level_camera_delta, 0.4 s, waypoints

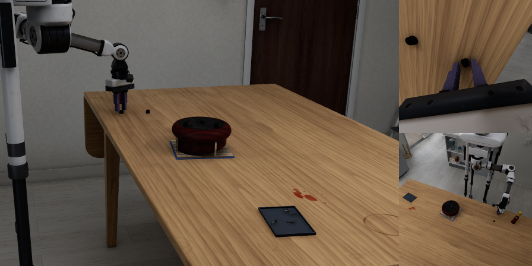R -299 563 2161, 2 100 -2, -67 0 -74, 24. Base. Camera 1347, 1 29 96, 100 -3 0

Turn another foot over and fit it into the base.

R498499502477500474500 B500500500
